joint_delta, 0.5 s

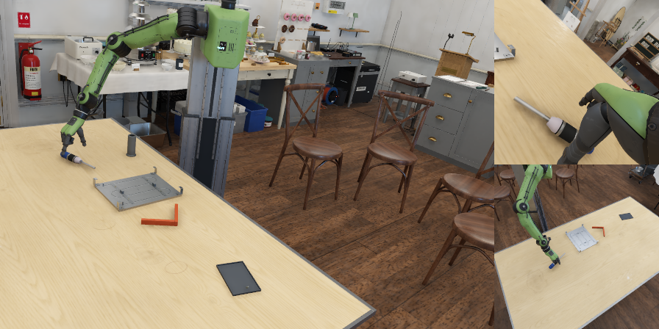R joints -49 56 65 -1 90, 124 -621 827, -5 5 -100, 75 -66 -7, 71, tips 15 -12 123, 15 106 124, 6 44 77, -10 41 66. Torso joints 872. Base. Camera 2023 -376 1657, -88 26 -40, 21 97 15

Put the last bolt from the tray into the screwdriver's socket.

R502513516476510485t500511501i500489502m500500498r500500500 B500500500
